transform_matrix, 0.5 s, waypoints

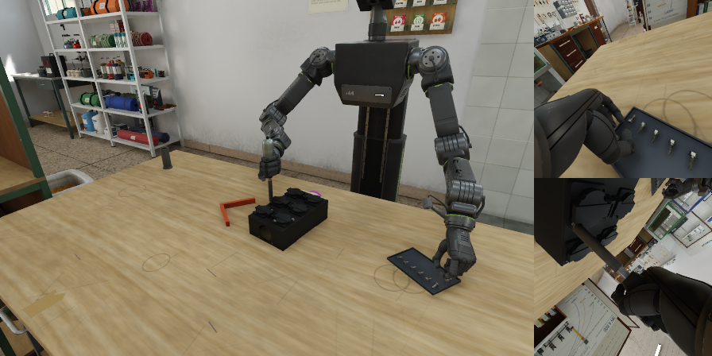R 667 -123 192, 96 -26 -10, 24 96 -16, 0, tips 30 55 85, 16 29 61, 4 26 63, -7 23 60, -18 23 59. L 622 392 27, 19 -29 -94, -84 -55 0, 6, tips 15 -26 90, 15 -53 91, 5 -36 62, -8 -34 55, -18 -33 50. Base. Camera 1338 426 577, -72 -55 -42, -59 81 -5
right matrix: -0.141 0.238 0.961 0.667 -0.129 0.958 -0.256 -0.123 -0.982 -0.160 -0.104 0.192; gripper: 0.000; thumb: 0.030 0.055 0.085; index: 0.016 0.029 0.061; middle: 0.004 0.026 0.063; ring: -0.007 0.023 0.060; little: -0.018 0.023 0.059
left matrix: 0.513 -0.838 0.188 0.622 -0.787 -0.546 -0.286 0.392 0.343 -0.001 -0.939 0.027; gripper: 0.006; thumb: 0.015 -0.026 0.090; index: 0.015 -0.053 0.091; middle: 0.005 -0.036 0.062; ring: -0.008 -0.034 0.055; little: -0.018 -0.033 0.050
base: 0.000 0.000 0.000

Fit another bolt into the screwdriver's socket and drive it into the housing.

right matrix: -0.143 0.239 0.960 0.664 -0.126 0.958 -0.257 -0.125 -0.982 -0.157 -0.107 0.192; thumb: 0.029 0.058 0.084; index: 0.015 0.036 0.042; middle: 0.004 0.038 0.047; ring: -0.009 0.036 0.042; little: -0.019 0.034 0.037
left matrix: 0.513 -0.838 0.188 0.621 -0.787 -0.546 -0.286 0.392 0.343 -0.001 -0.939 0.027; thumb: 0.015 -0.027 0.090; index: 0.015 -0.052 0.091; middle: 0.005 -0.037 0.062; ring: -0.009 -0.034 0.055; little: -0.018 -0.033 0.049
